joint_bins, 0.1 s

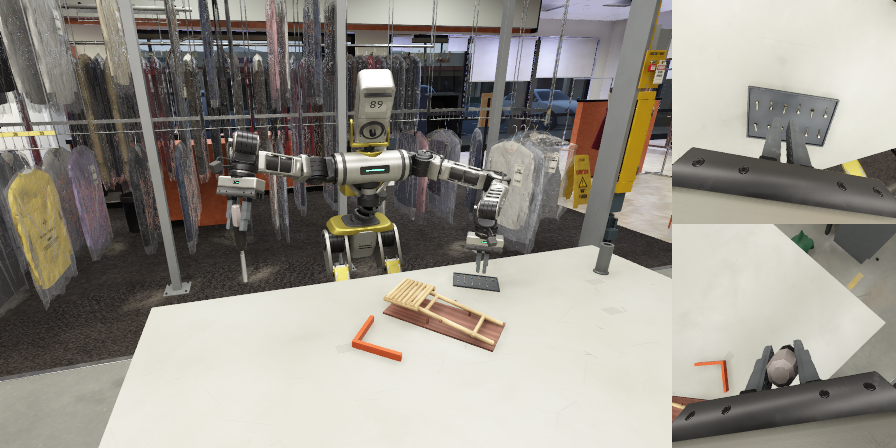R joints 124 63 -109 70 86 -89 38, 523 -511 316, 32 -20 -93, -55 -83 -1, 27. L joints 72 52 -79 97 -102 87 9, 460 258 60, 0 0 -100, -58 -81 0, 8. Torso joints 352. Base. Camera 1436 -471 630, -92 22 -34, 24 97 -2

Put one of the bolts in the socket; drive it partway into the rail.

128 128 128 128 128 128 128 1 126 127 127 126 126 125 128 21 128 128 128 128
